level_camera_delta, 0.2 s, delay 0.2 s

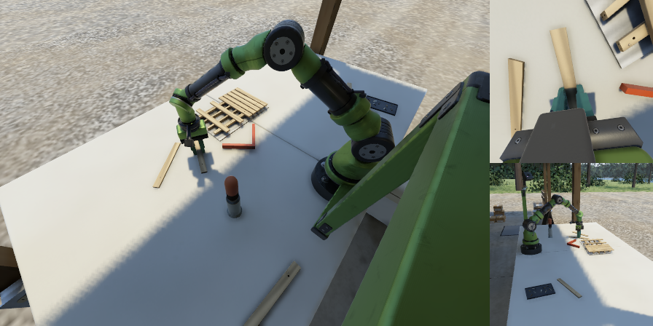R -181 521 449, 0 100 0, 95 0 32, 22. Camera 1297, 0 80 59, 100 0 0

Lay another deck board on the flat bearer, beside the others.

R503481506500499500491
